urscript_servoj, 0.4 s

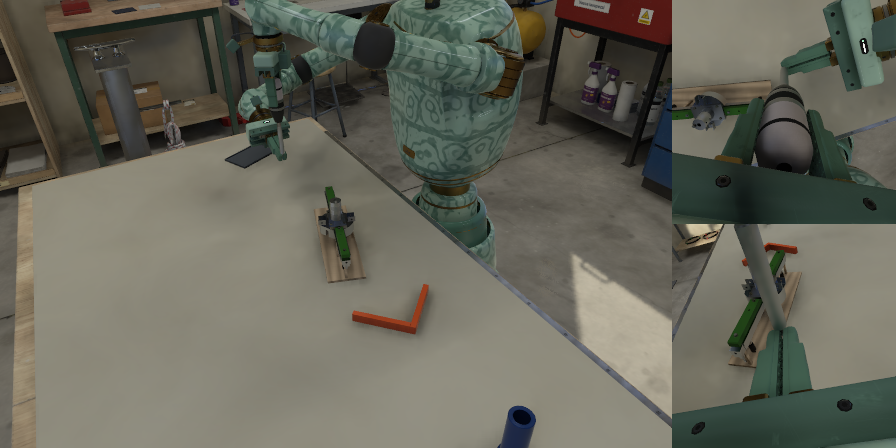R joints 64 42 -63 93 -70 58 -86, 523 -52 151, 0 94 -35, 100 0 0, 2. L joints 120 -1 -90 65 -115 122 -12, 522 -41 311, 0 1 -100, -60 -80 -1, 36. Torso joints 254. Base. Camera 908 1126 779, -34 -75 -57, -90 44 -5
servoj([1.1187, 0.7280, -1.1014, 1.6185, -1.2280, 1.0166, -1.4967]) # right
rq_move(251) # right
servoj([2.1008, -0.0189, -1.5741, 1.1298, -2.0013, 2.1249, -0.2101]) # left
rq_move(171) # left
set_torso([0.254])
set_base([0.000, 0.000, 0.0000])

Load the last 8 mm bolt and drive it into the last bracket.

servoj([1.1195, 0.7299, -1.1104, 1.6168, -1.2158, 1.0109, -1.5058]) # right
rq_move(255) # right
servoj([2.0714, -0.0130, -1.5322, 1.1430, -2.0614, 2.1520, 0.0827]) # left
rq_move(253) # left
set_torso([0.256])
